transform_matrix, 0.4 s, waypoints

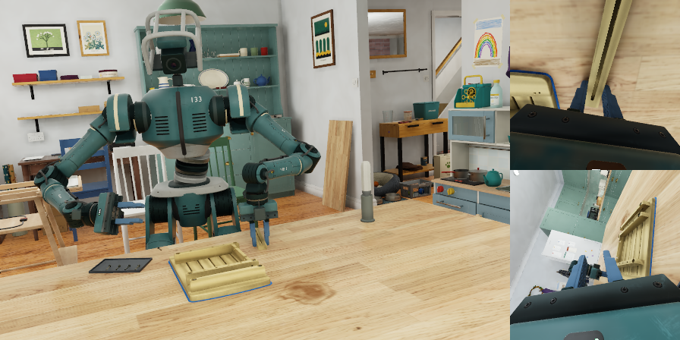R 526 -119 159, 44 90 4, 44 -18 -88, 31. L 440 214 14, 0 0 -100, -1 100 0, 27. Base. Camera 1741 74 447, -98 11 -16, 12 99 -8
right matrix: 0.786 0.435 0.440 0.526 -0.404 -0.178 0.897 -0.119 0.469 -0.883 0.036 0.159; gripper: 0.031
left matrix: -1.000 -0.008 0.000 0.440 -0.008 1.000 0.003 0.214 0.000 0.003 -1.000 0.014; gripper: 0.027
base: 0.000 0.000 0.000

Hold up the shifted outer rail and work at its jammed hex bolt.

right matrix: 0.785 0.435 0.440 0.526 -0.404 -0.178 0.897 -0.119 0.469 -0.883 0.036 0.159
left matrix: -1.000 -0.009 0.001 0.441 -0.009 1.000 0.003 0.214 -0.001 0.003 -1.000 0.019; gripper: 0.000
